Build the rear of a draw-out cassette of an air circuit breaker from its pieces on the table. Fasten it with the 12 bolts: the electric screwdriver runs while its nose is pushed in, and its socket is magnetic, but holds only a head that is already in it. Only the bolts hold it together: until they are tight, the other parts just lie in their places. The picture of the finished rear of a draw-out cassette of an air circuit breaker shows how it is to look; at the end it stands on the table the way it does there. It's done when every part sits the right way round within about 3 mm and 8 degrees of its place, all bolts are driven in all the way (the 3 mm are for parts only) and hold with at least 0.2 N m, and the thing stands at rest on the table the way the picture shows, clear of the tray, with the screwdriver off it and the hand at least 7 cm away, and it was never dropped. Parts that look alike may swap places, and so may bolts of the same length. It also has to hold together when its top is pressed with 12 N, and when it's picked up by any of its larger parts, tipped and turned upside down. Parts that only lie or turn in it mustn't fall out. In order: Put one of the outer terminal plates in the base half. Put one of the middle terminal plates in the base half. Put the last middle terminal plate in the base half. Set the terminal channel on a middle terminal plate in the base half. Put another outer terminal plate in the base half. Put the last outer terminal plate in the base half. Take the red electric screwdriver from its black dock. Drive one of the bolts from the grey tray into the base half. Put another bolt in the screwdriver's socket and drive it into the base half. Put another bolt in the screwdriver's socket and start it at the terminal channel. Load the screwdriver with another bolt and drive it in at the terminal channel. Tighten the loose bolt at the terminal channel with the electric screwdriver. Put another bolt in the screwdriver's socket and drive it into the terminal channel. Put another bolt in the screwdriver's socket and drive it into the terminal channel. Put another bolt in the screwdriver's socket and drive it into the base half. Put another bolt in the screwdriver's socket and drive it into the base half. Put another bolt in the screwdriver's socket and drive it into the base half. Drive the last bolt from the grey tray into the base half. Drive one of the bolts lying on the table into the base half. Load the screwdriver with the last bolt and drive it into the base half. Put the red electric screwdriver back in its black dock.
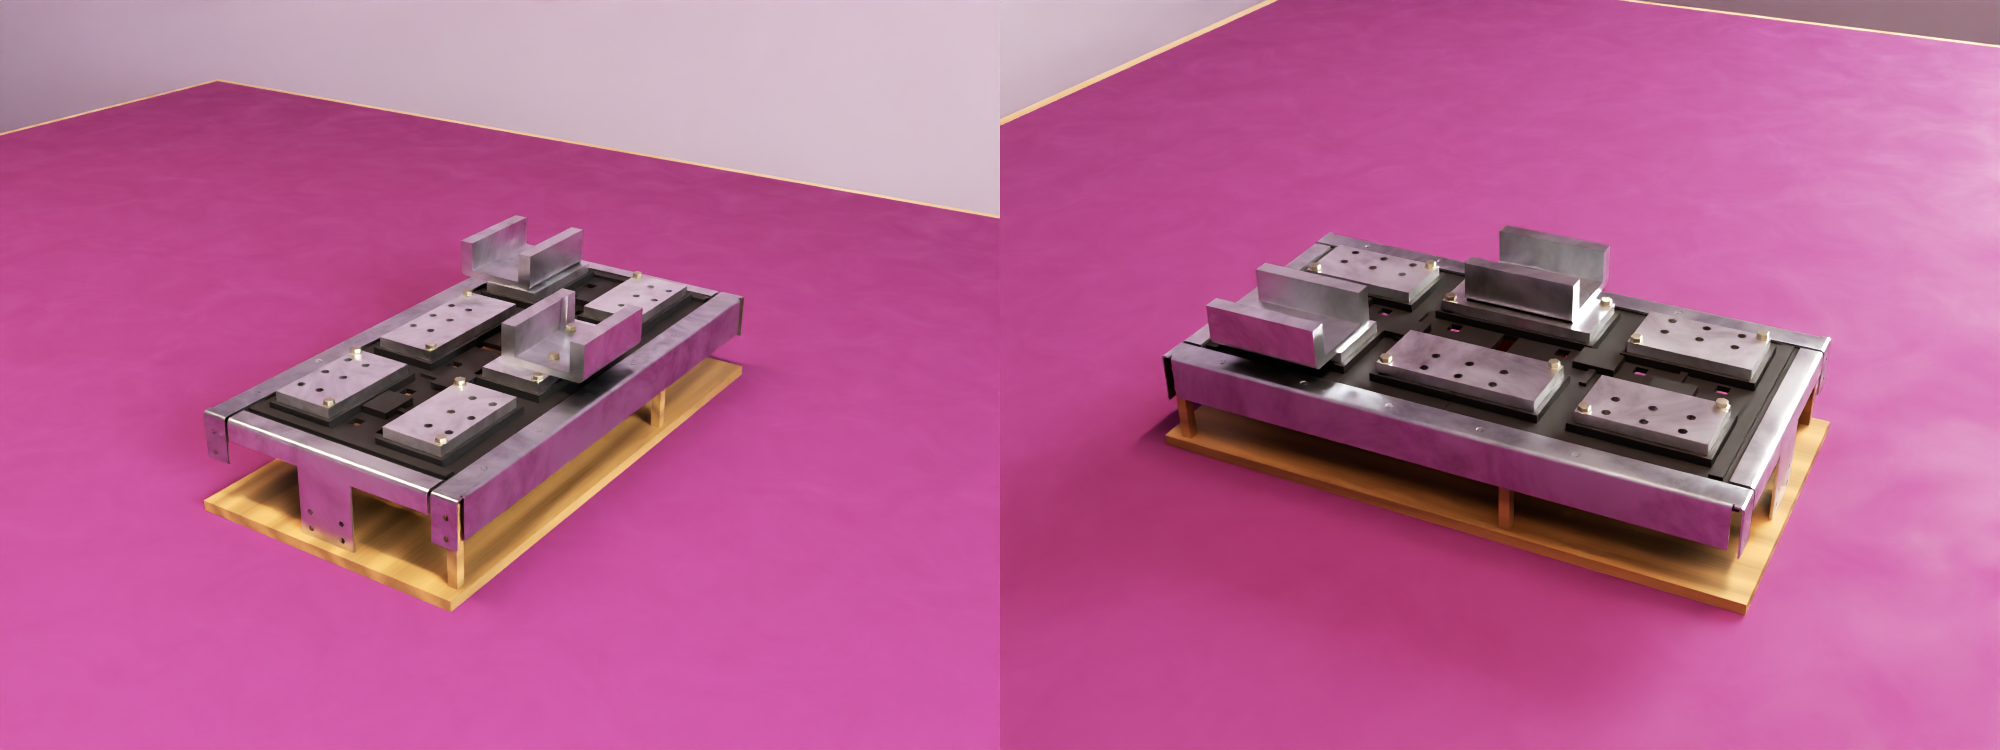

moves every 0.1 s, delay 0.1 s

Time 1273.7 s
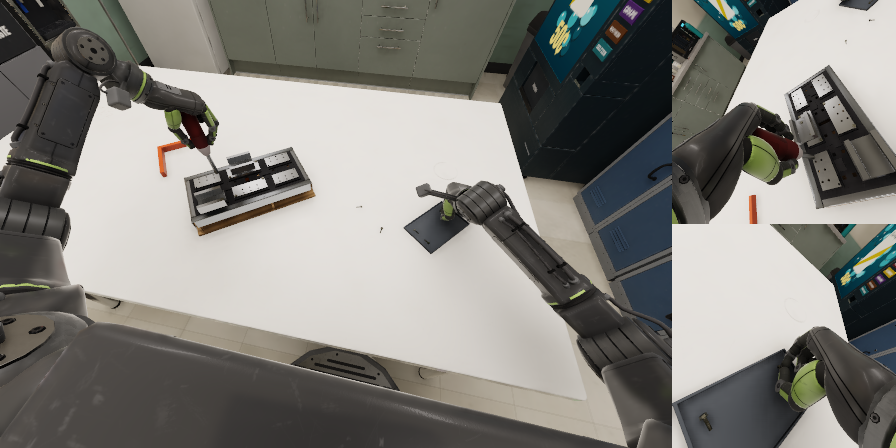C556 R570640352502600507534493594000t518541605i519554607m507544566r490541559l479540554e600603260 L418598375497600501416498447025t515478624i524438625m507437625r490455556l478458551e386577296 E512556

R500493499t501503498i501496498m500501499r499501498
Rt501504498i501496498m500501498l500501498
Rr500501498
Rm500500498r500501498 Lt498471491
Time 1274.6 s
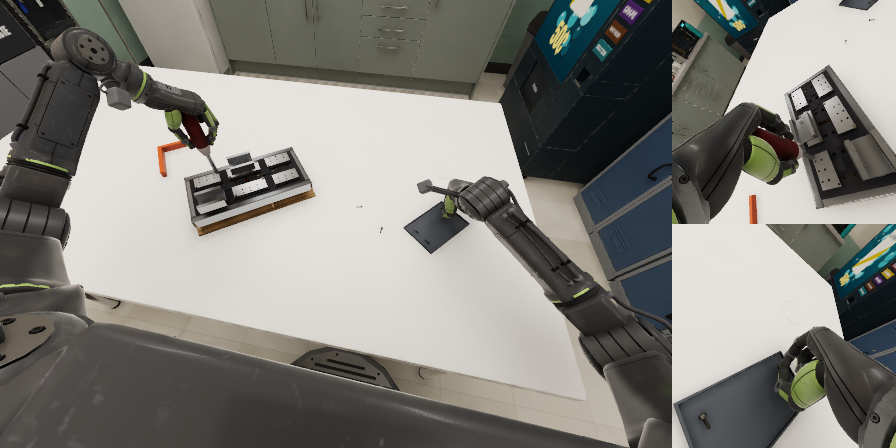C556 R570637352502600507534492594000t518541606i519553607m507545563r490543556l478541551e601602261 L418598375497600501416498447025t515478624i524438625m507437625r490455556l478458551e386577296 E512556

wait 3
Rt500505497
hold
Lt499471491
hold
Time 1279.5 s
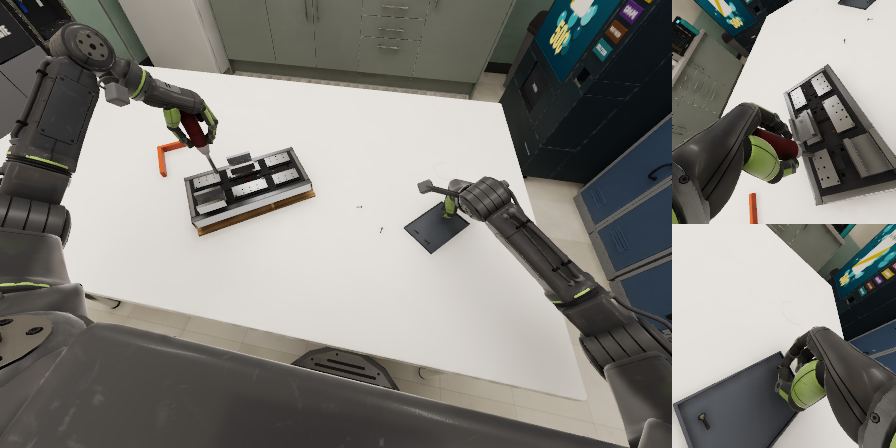C556 R570637352502600507534493594000t518541606i519553607m507545563r490543556l478541551e601602260 L417598375495600499416496447027t516477624i523436625m506435625r490460560l478459552e387576297 E512556

Lt499487497r500499497
hold
hold
Lr500499498
hold
hold
Lr500499498
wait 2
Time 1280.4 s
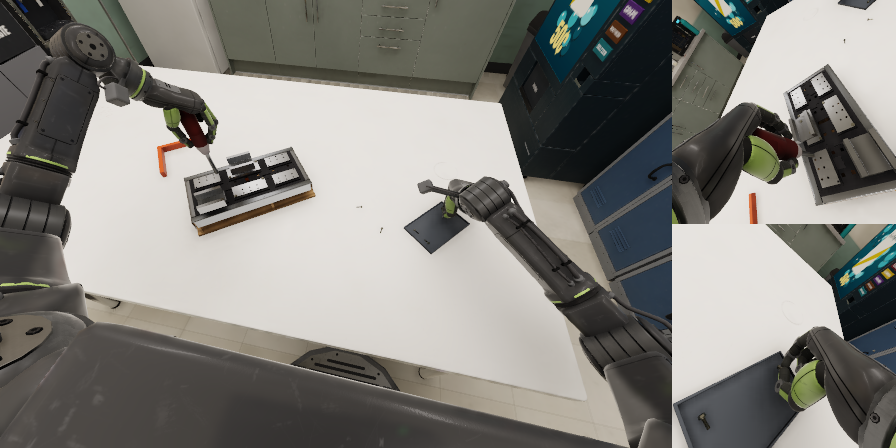C556 R570637352502600507534493594000t518541606i519553607m507545563r490543556l478541551e601602260 L417598375495600499416496447027t515477624i523436625m506435625r490458558l478458551e387576297 E512556

Lr500499498
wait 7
Lt499487497
Li499508498
Rt501506496
hold
hold
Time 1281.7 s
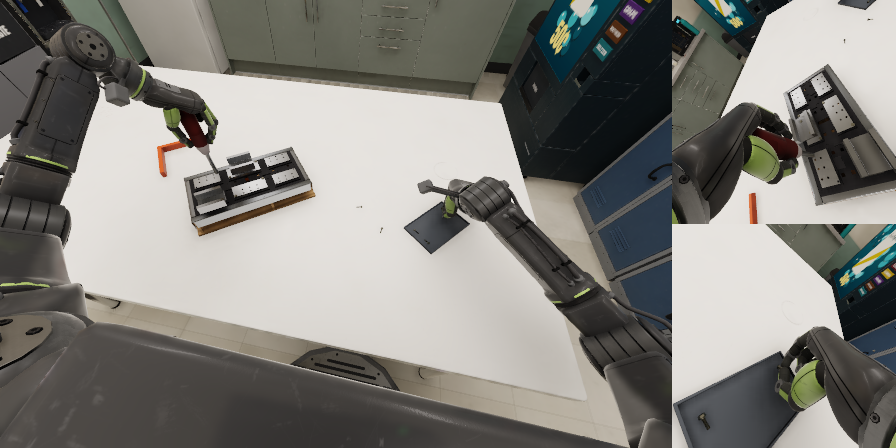C556 R570637352502600507534493594000t518541606i519553607m507545563r490543556l478541551e601602260 L417598375495600499416496447027t515477624i523436625m506435625r490458557l478458551e387576297 E512556

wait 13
R499498499 Lm500508497
R499497499500499501500 L500502498
R498495499499499502500 L500501498
R497493499498498504500 L500500498
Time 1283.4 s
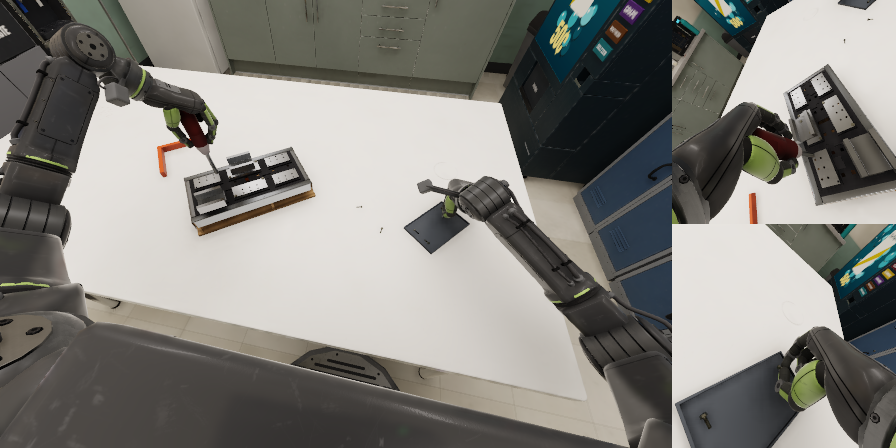C556 R569637352502600507533493594000t518541606i519554607m507545563r490543556l478541551e601602260 L417598375495600499416496447027t515477624i523436625m506435625r490458557l478458551e387576297 E512556

R493488499497496508500 L500498498500500500500t499487497
R492485498496495511500 L500495499
R490485497495494514500 L500489499
R490486495494493516500 L502481498
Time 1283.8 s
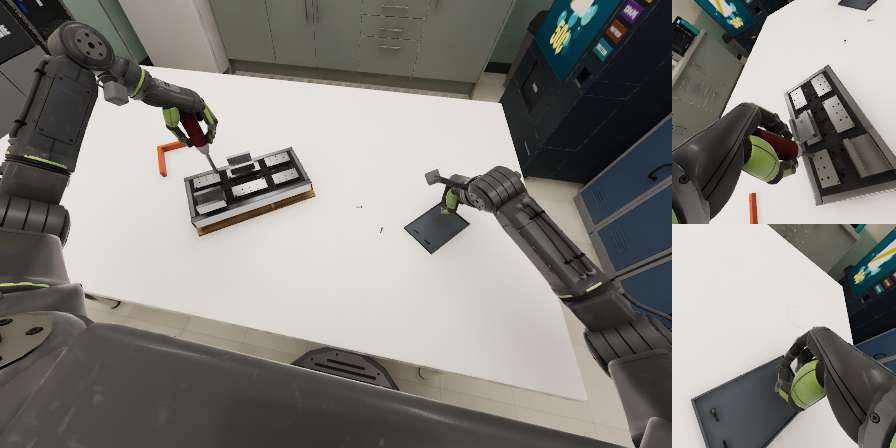C556 R566633351491600502529500596000t518541606i519554607m507545563r490543556l478541551e602600261 L417597374496600499416496447027t515477624i523436625m506435625r490458557l478458551e387576297 E512556

R490487495494492516500 L507472497
R489488496495492516500 L514470494500501500500
R487489497495493517500 L524471490500501498500
R486489497496494517500 L533474487500501497500
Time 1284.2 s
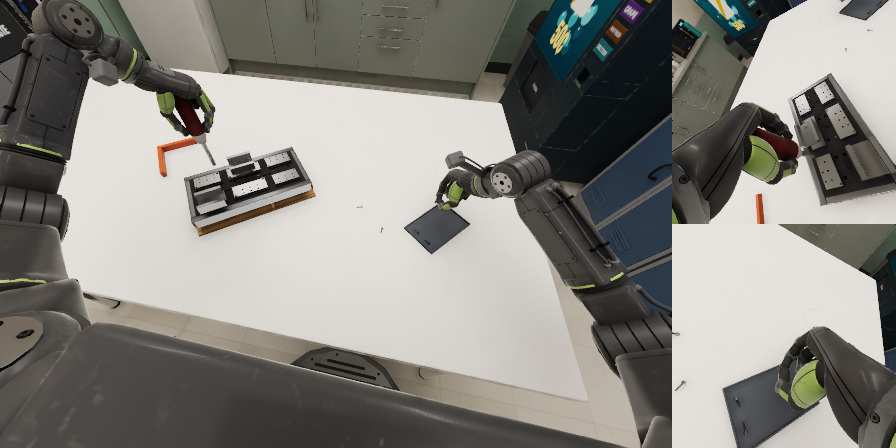C556 R561628350471596493518512598000t518541606i519554607m507545563r490543556l478541551e603598262 L419589374496600499416496447027t515478624i523436625m506435625r490457557l478458551e388573299 E512556

R485489496496494517500 L539477485500501497500
R484489496496493517500 L542479484500501496500
R484489496497493517500 L544482484500501496500
R484490496497494518500 L546483485500501496500
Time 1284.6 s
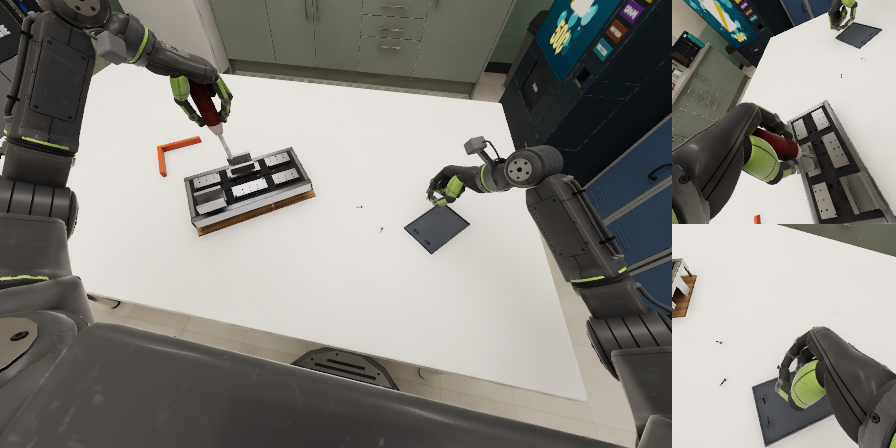C556 R553623348447583482502522597000t518541605i519554607m507545563r490543556l478541551e601599263 L436579368500600499414500448027t515478624i523436625m506435625r490457557l478458551e391573302 E512556

R484491496497495518500 L546484484500501497500
R484491495498495518500 L546484483500501497500
R484490495498495517500 L545484482500501497500
R484490495498496517500 L545484482500502496500
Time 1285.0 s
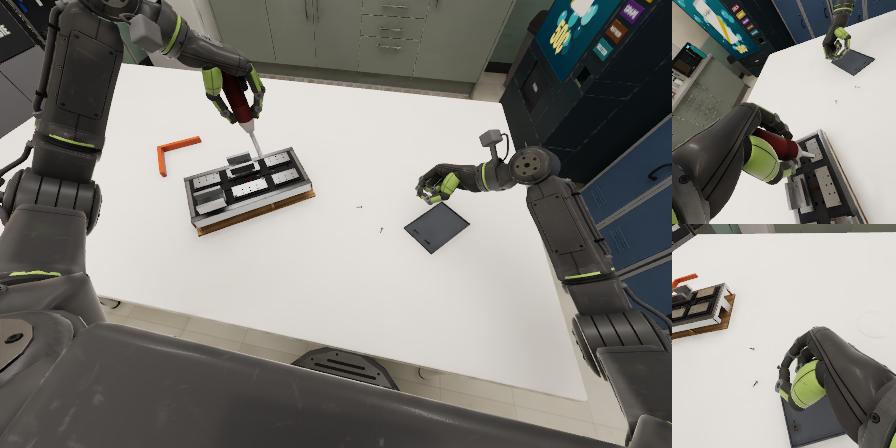C556 R545618346429566474487525596000t518541605i519554607m507545563r490543556l478541551e598602263 L455572361505600499414504449027t515478624i523436625m506435625r490457557l478458551e397574307 E512556

R484491495499496518500 L545485484500502496500
R484493494499496518500 L546485485500501497500
R484493495499497518500 L546486485500501497500
R485493495499497518500 L546487484500501496500
